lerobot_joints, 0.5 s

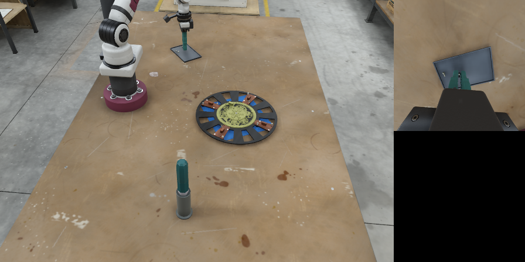R joints -65 48 93 -12 45 38, 188 402 787, 0 0 -100, 27 -96 0, 6. Camera 385 -996 1563, -7 72 -69, 100 10 0
{"j1.pos": -65.0, "j2.pos": 48.2, "j3.pos": 92.7, "j4.pos": -12.0, "j5.pos": 45.5, "j6.pos": 37.5, "grip.pos": 8}

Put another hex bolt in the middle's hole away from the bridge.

{"j1.pos": -65.0, "j2.pos": 49.8, "j3.pos": 92.4, "j4.pos": -11.6, "j5.pos": 44.0, "j6.pos": 45.9, "grip.pos": 0}
